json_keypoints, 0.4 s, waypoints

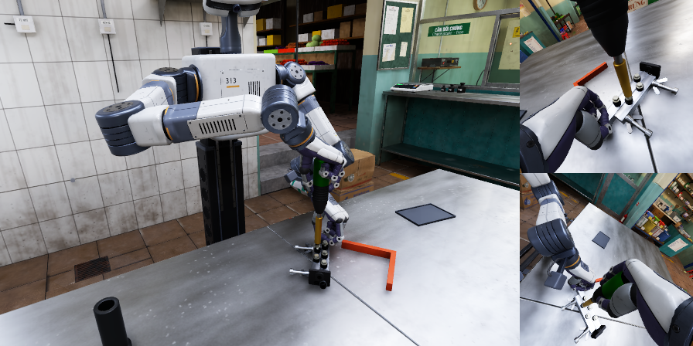R 547 -41 198, -9 5 -99, 18 98 4, 23, tips 16 30 124, 24 65 126, 5 71 126, -10 43 56, -22 41 50. L 526 13 10, 10 -26 -96, -95 -31 -2, 0, tips 18 -44 101, 20 -51 104, 7 -45 62, -10 -43 56, -21 -41 51. Camera 1041 -486 474, -81 48 -35, 51 86 -2
{"right": {"points": [557.8, -47.3, 317.0, 542.7, -62.1, 196.9, 550.4, -19.5, 198.5], "thumb": [16.2, 29.7, 123.6], "index": [23.9, 65.1, 125.6], "middle": [5.1, 71.0, 126.1], "ring": [-10.4, 43.3, 56.0], "little": [-21.7, 41.4, 50.5]}, "left": {"points": [513.1, 43.4, 125.4, 516.1, 9.6, 9.8, 535.0, 15.9, 10.2], "thumb": [17.6, -44.4, 101.3], "index": [20.0, -50.5, 104.0], "middle": [6.7, -45.2, 62.4], "ring": [-10.1, -43.2, 55.9], "little": [-21.4, -41.5, 50.8]}}

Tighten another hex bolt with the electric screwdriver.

{"right": {"points": [560.2, -47.1, 313.4, 546.2, -54.5, 193.6, 551.2, -26.7, 194.6], "thumb": [18.1, 55.7, 113.6], "index": [22.8, 55.5, 122.3], "middle": [5.9, 53.8, 119.9], "little": [-21.6, 41.5, 50.4]}, "left": {"points": [513.3, 43.9, 108.8, 513.8, 10.8, -7.0, 532.9, 17.2, -7.0], "thumb": [18.0, -46.1, 103.5], "index": [20.0, -46.9, 104.7], "middle": [6.6, -45.0, 63.2], "ring": [-10.1, -43.3, 55.8], "little": [-21.1, -41.0, 51.0]}}
